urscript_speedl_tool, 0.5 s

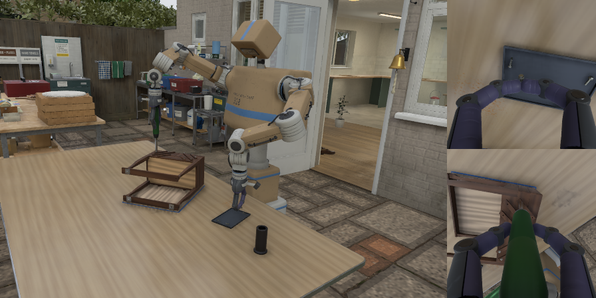R -314 354 1605, 0 100 2, 17 -2 99, 23, tips 0 -19 145, 0 20 146. L 89 618 1276, 5 99 13, -41 14 -90, 0, tips 0 7 130, 0 -7 130. Base. Camera 654, 1 28 96, 100 -4 0

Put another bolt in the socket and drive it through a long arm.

speedl(in_tool([-0.002, 0.002, -0.024, 0.00, 0.00, -0.01]), a=5) # right
rq_move(239) # right
set_thumb([0.000, 0.000, 0.000]) # right
set_index([0.000, 0.000, 0.000]) # right
speedl(in_tool([-0.023, -0.008, -0.027, 0.13, -0.18, -0.73]), a=5) # left
rq_move(254) # left
set_thumb([0.000, 0.000, 0.000]) # left
set_index([0.000, 0.000, 0.000]) # left
set_base([0.000, 0.000, 0.000])
